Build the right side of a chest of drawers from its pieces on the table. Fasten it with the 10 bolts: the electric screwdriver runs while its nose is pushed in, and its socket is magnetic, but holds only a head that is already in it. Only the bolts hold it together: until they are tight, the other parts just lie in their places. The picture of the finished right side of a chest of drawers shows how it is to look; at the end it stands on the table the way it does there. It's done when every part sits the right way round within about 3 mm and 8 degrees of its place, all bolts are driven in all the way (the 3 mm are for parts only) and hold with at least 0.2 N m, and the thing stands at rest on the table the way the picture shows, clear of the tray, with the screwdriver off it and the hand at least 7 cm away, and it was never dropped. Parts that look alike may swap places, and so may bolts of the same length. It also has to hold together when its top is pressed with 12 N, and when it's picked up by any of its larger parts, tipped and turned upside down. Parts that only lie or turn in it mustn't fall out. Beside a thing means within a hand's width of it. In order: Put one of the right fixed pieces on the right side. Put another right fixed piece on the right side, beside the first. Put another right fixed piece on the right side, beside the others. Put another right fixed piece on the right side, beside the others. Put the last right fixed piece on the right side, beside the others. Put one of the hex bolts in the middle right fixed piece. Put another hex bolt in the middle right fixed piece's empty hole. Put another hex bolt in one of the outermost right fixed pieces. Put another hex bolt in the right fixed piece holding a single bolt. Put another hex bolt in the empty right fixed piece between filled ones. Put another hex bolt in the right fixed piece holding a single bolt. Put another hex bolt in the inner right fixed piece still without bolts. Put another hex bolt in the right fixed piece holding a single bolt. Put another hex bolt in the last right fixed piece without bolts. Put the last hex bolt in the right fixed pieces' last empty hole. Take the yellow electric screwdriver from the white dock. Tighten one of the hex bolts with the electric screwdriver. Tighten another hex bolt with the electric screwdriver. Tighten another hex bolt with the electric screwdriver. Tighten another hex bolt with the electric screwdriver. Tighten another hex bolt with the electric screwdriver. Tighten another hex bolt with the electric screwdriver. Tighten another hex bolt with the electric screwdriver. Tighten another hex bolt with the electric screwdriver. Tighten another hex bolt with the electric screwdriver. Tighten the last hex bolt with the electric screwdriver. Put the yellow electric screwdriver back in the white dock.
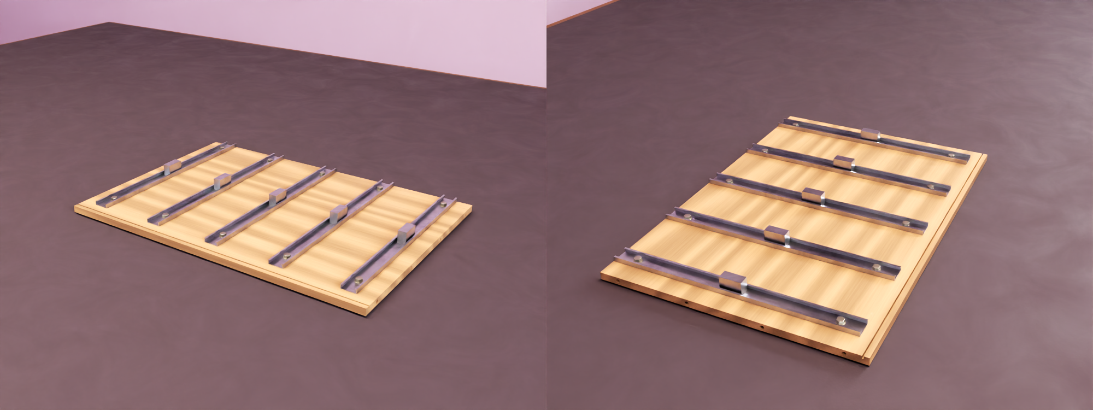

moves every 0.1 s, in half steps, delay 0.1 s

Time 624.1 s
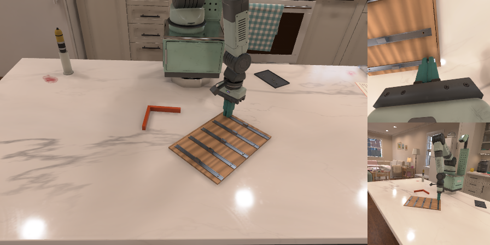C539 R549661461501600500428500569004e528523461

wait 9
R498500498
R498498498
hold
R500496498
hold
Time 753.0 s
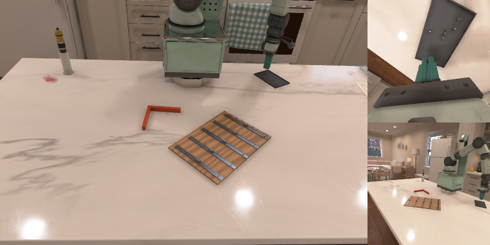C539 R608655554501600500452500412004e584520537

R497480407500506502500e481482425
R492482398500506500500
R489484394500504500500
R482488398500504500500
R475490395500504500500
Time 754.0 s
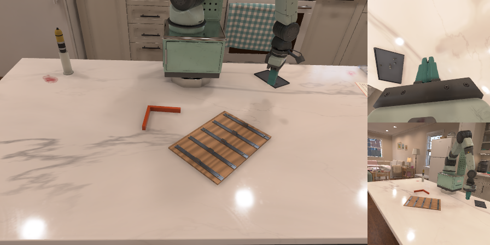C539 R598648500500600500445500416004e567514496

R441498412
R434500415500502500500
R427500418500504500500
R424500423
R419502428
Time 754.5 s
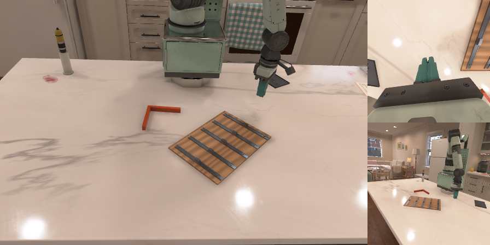C539 R580648477501600500443500418004e551513480

R416508434
R409512434500502502500
R408512442
R404512450498502500500
R410514459
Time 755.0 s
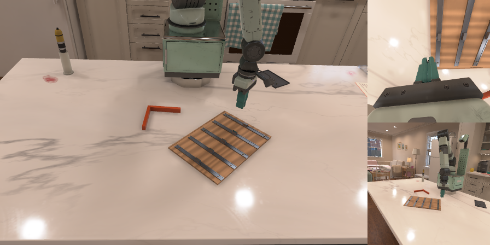C539 R557650459500600500442500418004e532514469

R421516469
R433518478
R452520486e461516480
R473516492
R489512496
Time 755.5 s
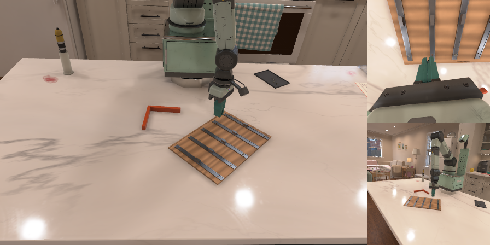C539 R537654451500600499442500419004e519517463

R498506498
hold
hold
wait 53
R500502500
R500504498
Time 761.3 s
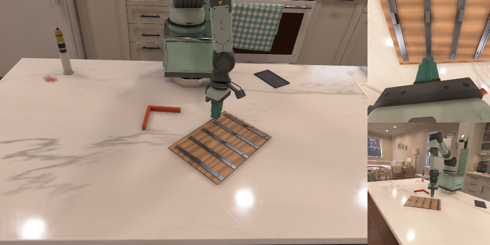C539 R535656451500600499442500419004e518518462

R503506496
R503506495
R503508495
R503508495
R505508495
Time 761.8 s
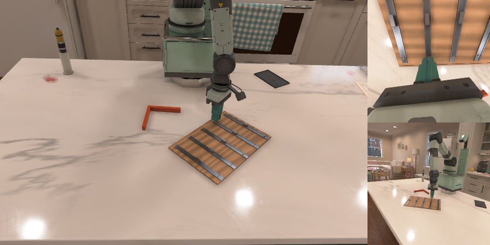C539 R536658450500600499442500419004e519520461

R505508495
R503506496
R500506498
R500506500
hold
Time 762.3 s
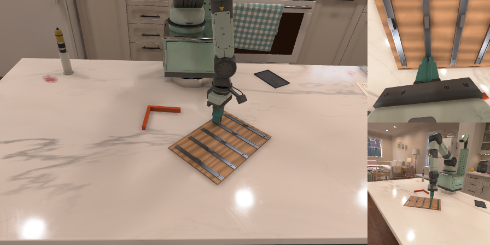C539 R537660449500600499442500419004e519522460

R500502502
R502504502
R502504500
R500504500
R500504500
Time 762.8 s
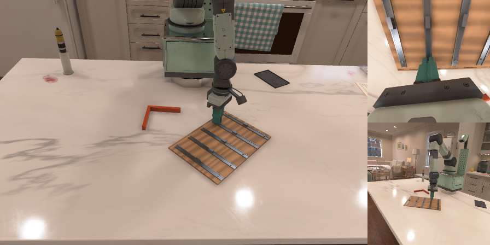C539 R537661449500600499442500419004e521522460

R500500500
hold
hold
hold
hold
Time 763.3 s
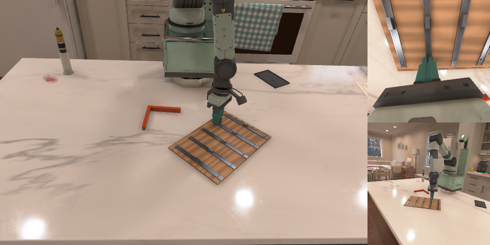C539 R537661449500600499442500419004e521522460

hold
hold
hold
hold
hold
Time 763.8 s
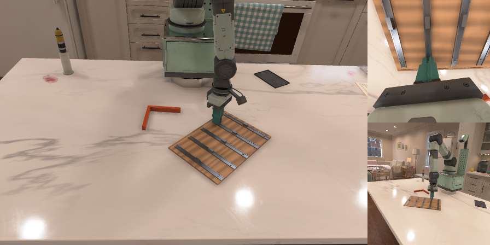C539 R537661449500600499442500419004e521522460

R500500502502502500500
R500502502502508500500
R500502502500522500500
R500502502500548500500
R500502502500574500500
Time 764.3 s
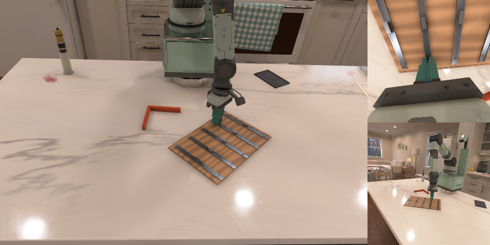C539 R537661449500600499432500427004e521523460

R500502502502592500500
R500502500502600500500
R498502500500604500500
R498502500500602500500
R498502500500604500500
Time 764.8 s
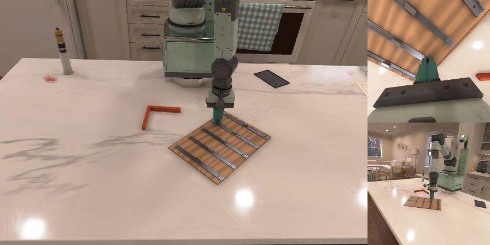C539 R537661449501600500400501506004e526522461

R498502500500604502500
R498502500500600502500
R498502500500602500500
R498500500500602500500
R498500500500602500500
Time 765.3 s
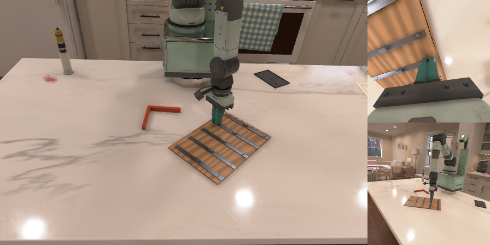C539 R537661449501600500449501586004e529522462

R498502500500602502500
R498502500500600502500
R498502500500602500500
R498502500500602500500
R498502500500602500500
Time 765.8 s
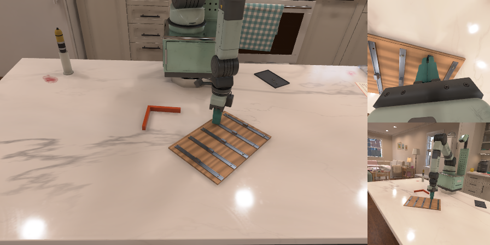C539 R537661449500600500542500591004e532522463

R498502500500602500500
R498502500500602500500
R498502502500600502500
R498502502500602502500
R498502502500602500500e519504506
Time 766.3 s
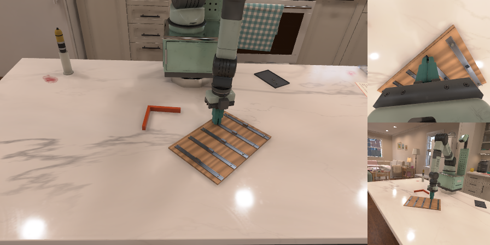C539 R537661449500600499599500517004e534522464

R500502500502600500500
R500502500502602500500
R502502500500600500500
R502502502500602500500
R502502500500602500500
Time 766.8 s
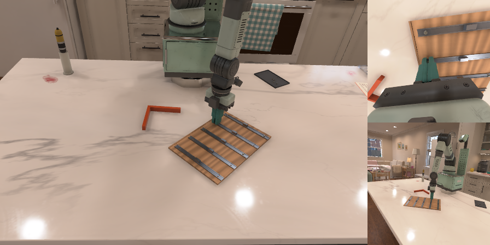C539 R536661449500600500577500436004e541522467

R500502498500592500500
R500502498500554500500
R502502500500518500500
hold
hold
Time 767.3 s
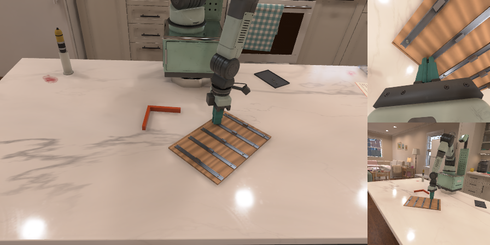C539 R537661449500600500523500403004e547523469

hold
R500502500500500500500
R500502500500530500500
R500502500500570500500
R500502500502592500500
R500502500502596500500
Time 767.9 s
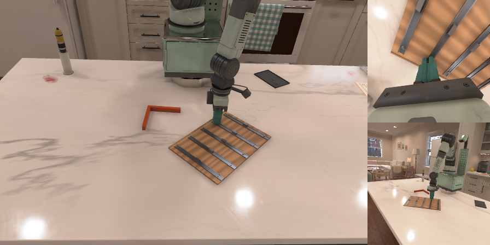C539 R537661449500600499488500401004e549524470

R500502500500600500500
R500502500500600500500
R500502500500598500500
R500502500500594500500
R500502500500566500500
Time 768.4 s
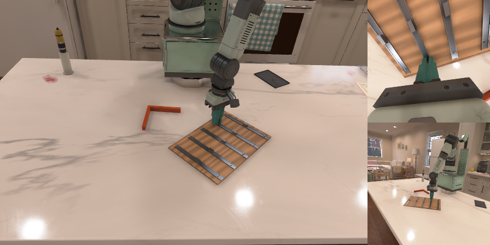C539 R536661449500600500413500450004e556526473

hold
hold
hold
R500502500500500500500
hold
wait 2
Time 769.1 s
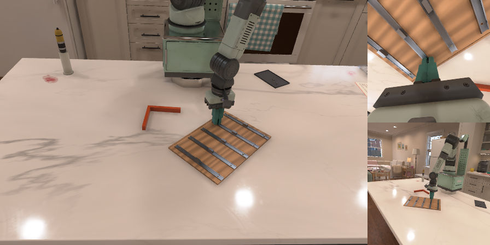C539 R536661449500600500405500469004e557527474

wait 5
R502500500
R502498500
hold
R500496500
R498494502
hold
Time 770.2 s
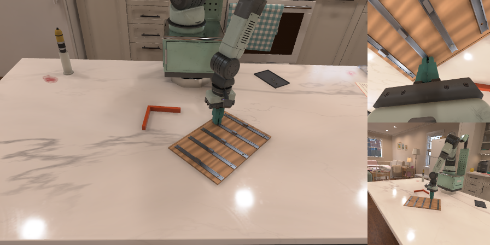C539 R537660449500600500405500469004e557526474

hold
hold
hold
hold
hold
hold
hold
hold
hold
hold
hold
hold
hold
hold
R502498500
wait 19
R500498500
R500494500
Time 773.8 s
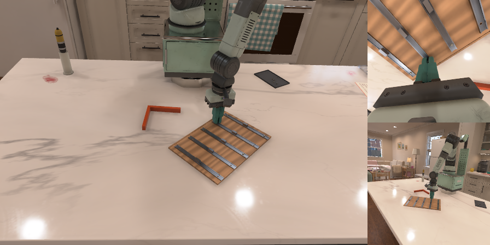C539 R537659449500600500405500469004e557526475

R504490501500498500500
R508486502500494500500
R517480506500484502500
R532476511500472500500
R551474519500456500500
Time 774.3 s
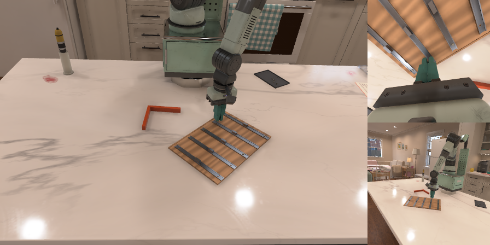C539 R539656450500600500407500464004e558523477

R568476526500442500500
R577478534500434500500
R581482543500430500500
R583486552500428500500
R581492553500428500500e531490556
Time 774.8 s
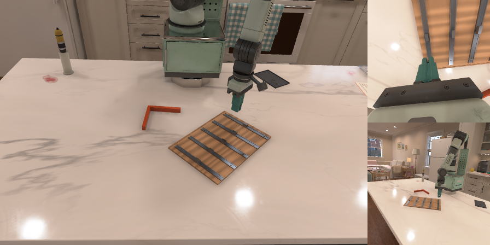C539 R557650457500600499439500421004e565517490

R577498555502428500500
R574500558502428500500
R571498562500428498500
R570498566500428498500
R567496571500428500500
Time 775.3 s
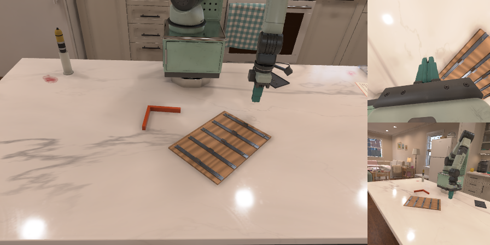C539 R577649473500600500503500400004e572515503

R562496574500428500500
R554500574500430500500
R555502579500428500500
R552502582500428500500
R546502583500430500500
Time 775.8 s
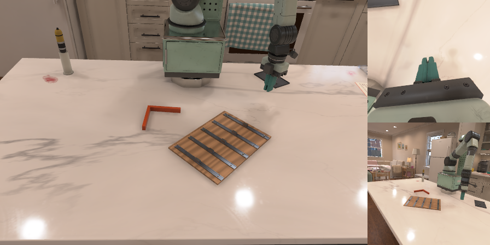C539 R594648493500600500566500425004e577514518

R539504588500430498500
R534506591502428498500
R530508590500428500500
R526510589500430500500
R522514590500430500500
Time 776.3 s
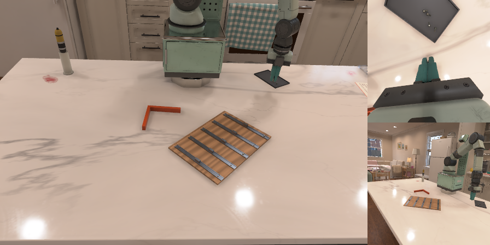C539 R605650517501600500599499483004e580515531

R517520595500428500500
R510522590500434500500
R506524581500444500500
R505524564500458500500
R502524541500472500500
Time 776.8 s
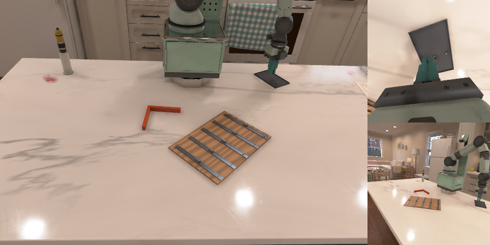C539 R610655541500600500590500544004e583519546

R501520523502482500500
R500512508
R502506500
R500502498
hold
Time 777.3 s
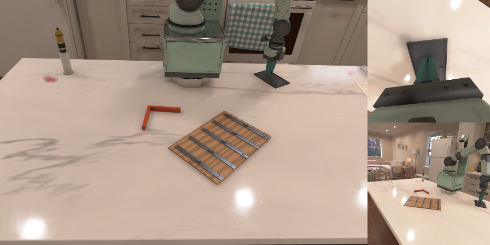C539 R610660547500600500582500557004e585523548

hold
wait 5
R502502500
hold
R500502500
R500504500
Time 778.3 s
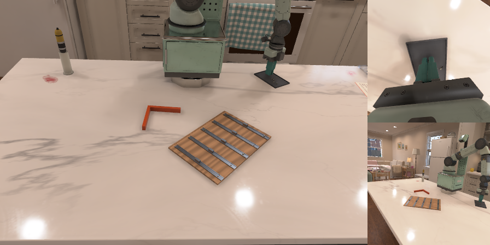C539 R610660547500600500582500557004e585523548

hold
R500502500
R500502500
R500504500
hold
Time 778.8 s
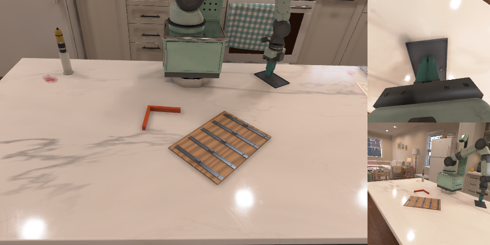C539 R610661547500600500582500557004e586524548

R500502500
R500502500
hold
R500500500
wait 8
R500500500500500500508
hold
R500500500500500500514
R500500500500500500508
hold
hold
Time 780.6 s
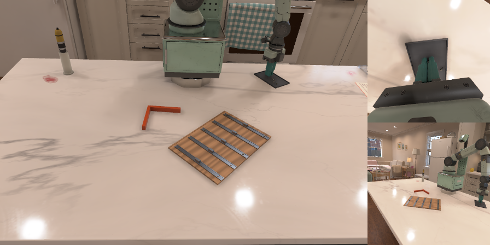C539 R610661547500600500582500557013e586524548

hold
hold
hold
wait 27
R500496500
R500492500
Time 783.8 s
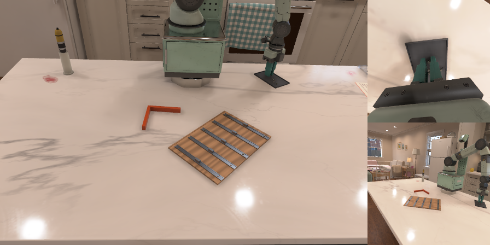C539 R610661547500600500582500557012e586524548

R500486500
R500482500
R500478500
R500480502
R500486502
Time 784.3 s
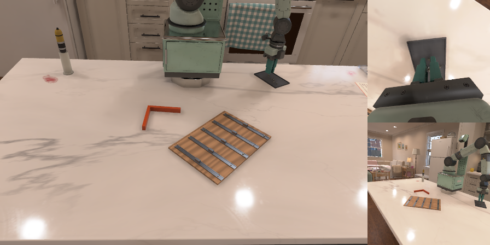C539 R610657547500600501582500557012e584521548

R500492500
hold
hold
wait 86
R500500500500500500506
R500500500500496500500
